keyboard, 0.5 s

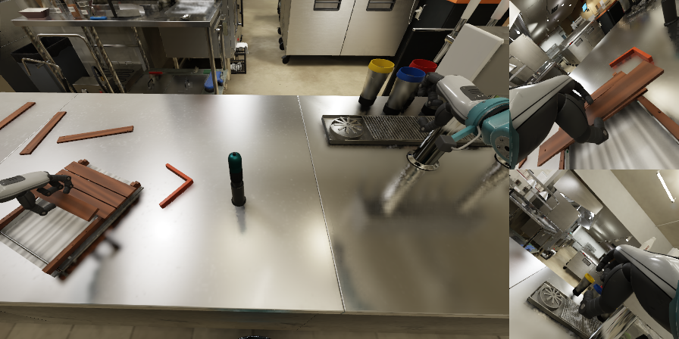R 380 276 439, 0 77 64, 0 -64 77, 30, tips 16 16 107, 16 78 108, 6 44 74. L -534 502 338, 14 98 13, -39 17 -91, 20, tips 17 -22 107, 17 -69 108, 6 -45 63. Base. Head 0 48. Camera 592, 0 74 67, 100 0 0

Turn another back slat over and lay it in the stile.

L> a18 f15 w1 i1 e1 j3 x15
